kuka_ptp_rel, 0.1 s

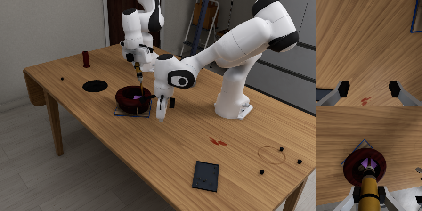R joints 27 -5 19 144 19 37 30, 384 -11 221, -4 19 -98, -1 98 19, 30. L joints -78 44 81 148 -67 49 -172, 467 276 114, 0 0 -100, -76 -66 0, 71. Camera 1236 1090 859, -57 -63 -53, -75 66 3

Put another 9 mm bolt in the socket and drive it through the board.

R: PTP_REL {A1 0.06, A2 -0.17, A3 -0.17, A4 0.41, A5 0.97, A6 -0.46, A7 -0.97}
R: GRIP(0.0)
